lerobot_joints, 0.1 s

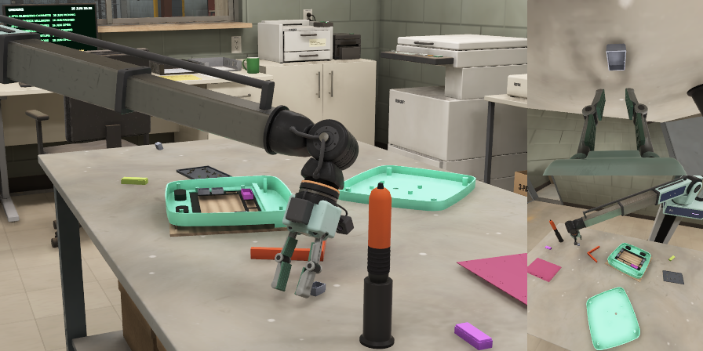R joints 53 80 275 275 -28 -86 103, 549 -849 33, -42 -21 -88, 45 -89 0, 34. Torso joints 675. Base. Camera 70 -1856 473, 38 89 -23, 92 -40 -1
{"j1.pos": 53.4, "j2.pos": 80.2, "j3.pos": 275.4, "j4.pos": 275.2, "j5.pos": -28.4, "j6.pos": -85.9, "j7.pos": 102.9, "grip.pos": 35, "t1.pos": 675.0, "forward.pos": 0.0, "left.pos": 0.0, "turn_left.pos": 0.0}

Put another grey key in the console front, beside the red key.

{"j1.pos": 53.4, "j2.pos": 80.8, "j3.pos": 274.3, "j4.pos": 274.1, "j5.pos": -27.7, "j6.pos": -86.0, "j7.pos": 97.1, "grip.pos": 35, "t1.pos": 675.0, "forward.pos": 0.0, "left.pos": 0.0, "turn_left.pos": 0.0}
